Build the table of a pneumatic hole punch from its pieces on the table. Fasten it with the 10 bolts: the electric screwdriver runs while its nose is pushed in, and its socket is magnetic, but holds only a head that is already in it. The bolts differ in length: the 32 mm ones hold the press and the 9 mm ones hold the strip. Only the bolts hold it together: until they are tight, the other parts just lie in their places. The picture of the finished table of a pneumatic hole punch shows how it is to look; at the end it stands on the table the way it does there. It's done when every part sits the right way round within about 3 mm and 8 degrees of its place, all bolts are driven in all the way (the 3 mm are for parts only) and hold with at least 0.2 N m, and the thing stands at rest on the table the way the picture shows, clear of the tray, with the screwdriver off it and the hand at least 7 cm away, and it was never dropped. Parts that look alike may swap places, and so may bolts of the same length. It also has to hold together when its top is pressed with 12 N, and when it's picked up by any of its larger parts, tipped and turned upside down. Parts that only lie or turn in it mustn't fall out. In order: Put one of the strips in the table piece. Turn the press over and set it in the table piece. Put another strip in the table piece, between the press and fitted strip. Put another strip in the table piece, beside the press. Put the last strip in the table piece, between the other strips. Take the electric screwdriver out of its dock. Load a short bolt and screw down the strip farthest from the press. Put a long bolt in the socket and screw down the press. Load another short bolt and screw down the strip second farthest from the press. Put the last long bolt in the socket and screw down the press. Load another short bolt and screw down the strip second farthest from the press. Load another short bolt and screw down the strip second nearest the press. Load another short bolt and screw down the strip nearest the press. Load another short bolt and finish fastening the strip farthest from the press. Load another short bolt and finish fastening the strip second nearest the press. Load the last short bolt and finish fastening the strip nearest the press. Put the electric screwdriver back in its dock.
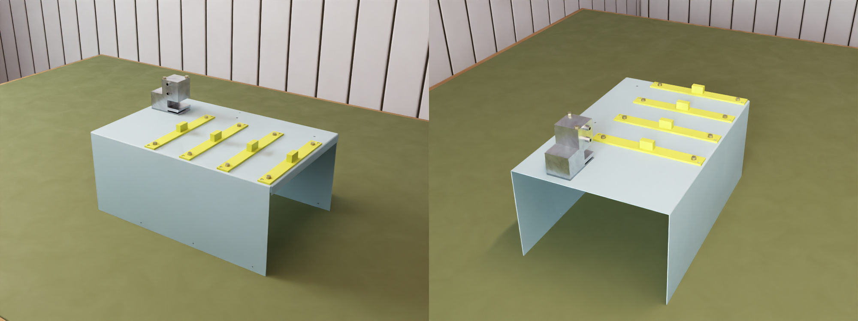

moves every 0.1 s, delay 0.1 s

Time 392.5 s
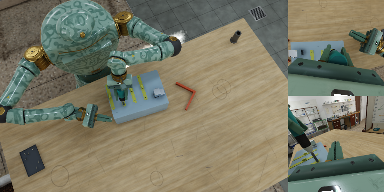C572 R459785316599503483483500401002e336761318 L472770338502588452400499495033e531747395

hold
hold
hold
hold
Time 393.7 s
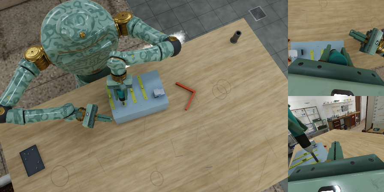C572 R459785316599503483483500401002e336761318 L472770338502588452400499495033e531747395

hold
hold
hold
hold
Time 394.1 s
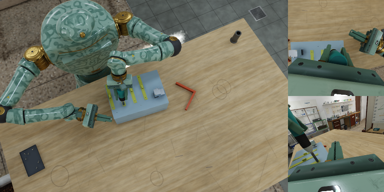C572 R459785316599503483483500401002e336761318 L472770338502588452400499495033e531747395

hold
hold
hold
hold
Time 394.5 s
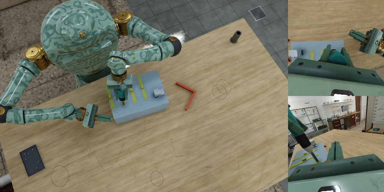C572 R459785316599503483483500401002e336761318 L471770338502588452400499495033e531747395

hold
hold
L499505498502500498500
hold
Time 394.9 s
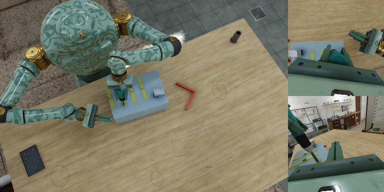C572 R459785316599503483483500401002e336761318 L472770338502587452400499495033e531747395

hold
hold
hold
hold
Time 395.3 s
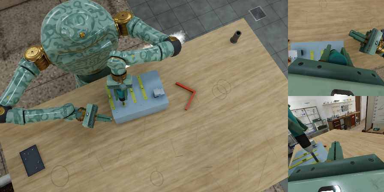C572 R459785315599503483483500401002e336761318 L471770338502587452400499494033e531747395

hold
hold
hold
hold
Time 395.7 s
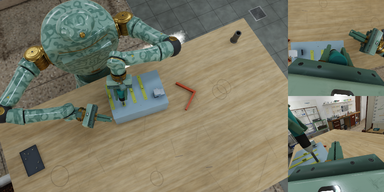C572 R458785316599503483483500401002e336761318 L471770338502588452400499495033e531747395

hold
hold
hold
hold
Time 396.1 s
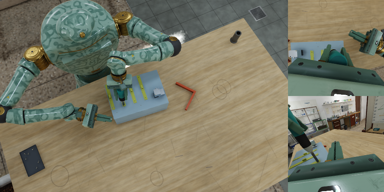C572 R459785316599503483483500401002e336761318 L471770338502587451400499495033e531747395

hold
hold
L499506498
L499505499
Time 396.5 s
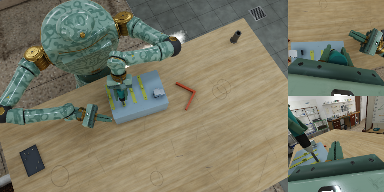C572 R459785315599503483483500401002e336761318 L471770338502587451400499495033e531747395

hold
L500504500502500499500
L500502501501500500500
L501501503500500500500
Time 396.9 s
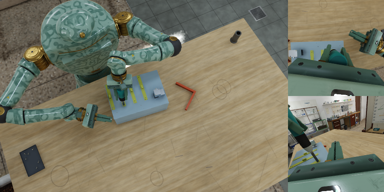C572 R458786315599503483483500401002e336761318 L472770338502587451400499494032e532747396

L502500504499500501500
L502499505499501501500
L502499505499501502500
L502500504
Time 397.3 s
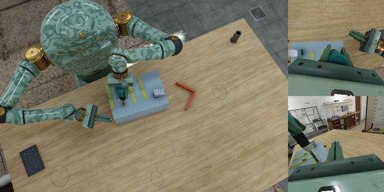C572 R458786315599503483483501401002e336761318 L472770339500586448400497495033e533748397

hold
hold
hold
hold
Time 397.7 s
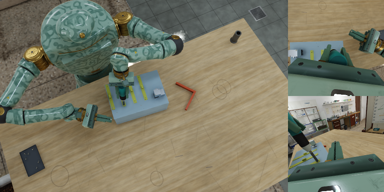C572 R458786315599503483483501401002e336761318 L473769340499585448400496495033e534749399

hold
hold
hold
hold
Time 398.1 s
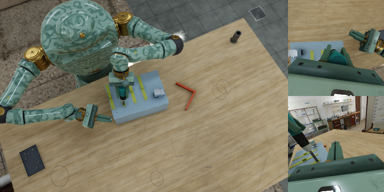C572 R458786315599503483483501401002e336761318 L473769340499585447400496495033e534749399

hold
hold
L500500502501500500500
hold
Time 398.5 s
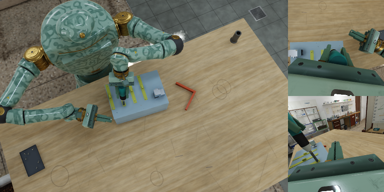C572 R458786315599503483483501401002e336761318 L473769340499585447400496495033e534749399

hold
hold
hold
hold
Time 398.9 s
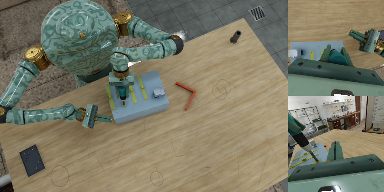C572 R459786315599503483483501401002e336761318 L473769340499585447400496495033e534749399

hold
hold
hold
hold
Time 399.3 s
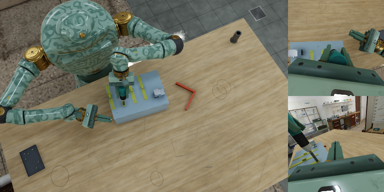C572 R458786315599503483483501401002e336761318 L473769340499585447400496495033e534749399

hold
hold
hold
hold
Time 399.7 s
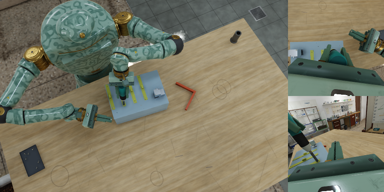C572 R458786315599503483483501401002e336761318 L473769340499585447400496495033e534749399

hold
hold
hold
hold
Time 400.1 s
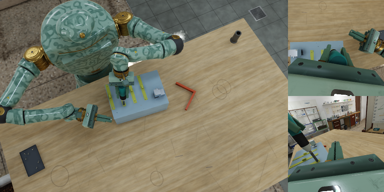C572 R458786315599503483483501401002e336761318 L473769340499585447400496495033e534749399

hold
hold
hold
hold
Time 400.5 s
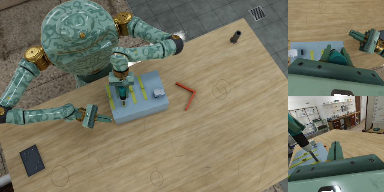C572 R458786315599503483483501401002e336761318 L473769340499585447400496495033e534749399

hold
hold
hold
hold
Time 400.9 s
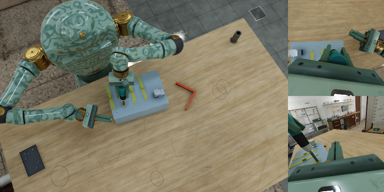C572 R458786315599503483483501401002e336761318 L473769340499585447400496495033e534749399

hold
hold
hold
L500502501
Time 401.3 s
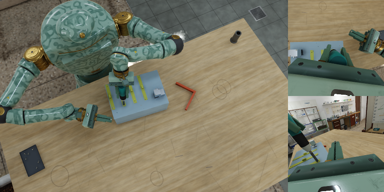C572 R458786315599503483483501401002e336761318 L473769340499585447400496495033e534749399

L500501501
hold
L499502501
L499501501
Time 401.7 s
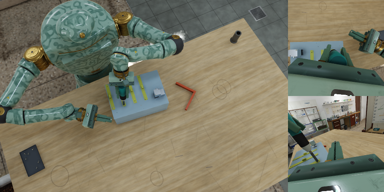C572 R458786315599503483483501401002e336761318 L473769340499585447400496495033e534749399

hold
hold
hold
hold
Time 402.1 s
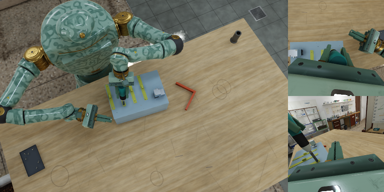C572 R458786315599503483483501401002e336761318 L473769340499585447400496495033e534748399

hold
hold
hold
hold
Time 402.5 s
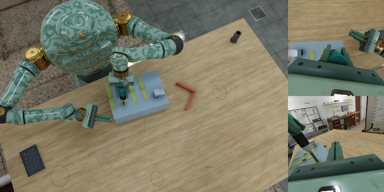C572 R458786315599503483483501401002e336761318 L473769340499585448400496495033e534748399

hold
hold
hold
hold
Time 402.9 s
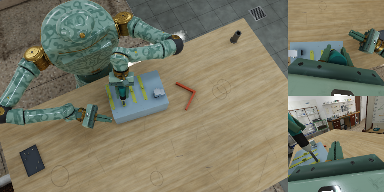C572 R458786315599503483483501401002e336761318 L473769340499585447400496495033e534749399

L500500502
L500499502
hold
L500499502
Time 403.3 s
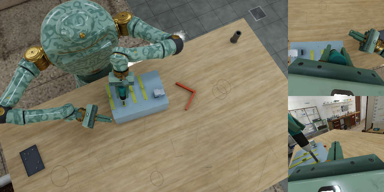C572 R458786315599503483483501401002e336761318 L473769340499585448400496495033e534748399

L500498502
L500498502
L500497502
L500496502
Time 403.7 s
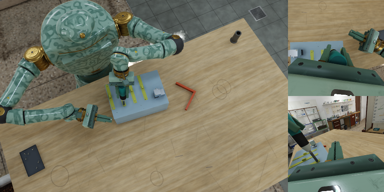C572 R459786315599503483483501401002e336761318 L473769340499585447400495495033e534748399

hold
L499495502
hold
hold
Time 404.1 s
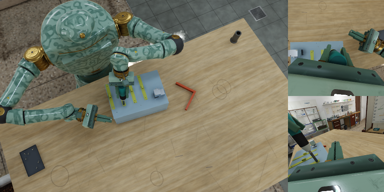C572 R459786315599503483483501401002e336761318 L473769340499585448400495495033e534748399

hold
hold
hold
hold
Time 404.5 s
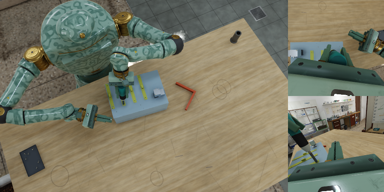C572 R459786315599503483483501401002e336761318 L473768340499585447400495495033e534748399

hold
hold
hold
hold
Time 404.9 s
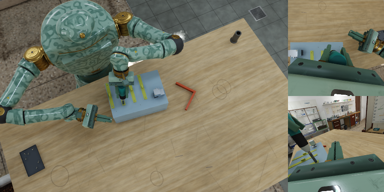C572 R459786315599503483483501401002e336761318 L473768340498585447400495495033e534748399

L500498502
L500497503
hold
hold
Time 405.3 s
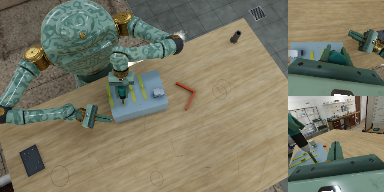C572 R458786315599503483483501401002e336761318 L472768340498585447400495495033e534748399

hold
L501499502
L501498502
Le497499497
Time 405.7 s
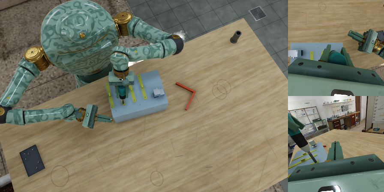C572 R458786315599503483483501401002e336761318 L473768340498584447400494495033e534748399

hold
hold
hold
hold
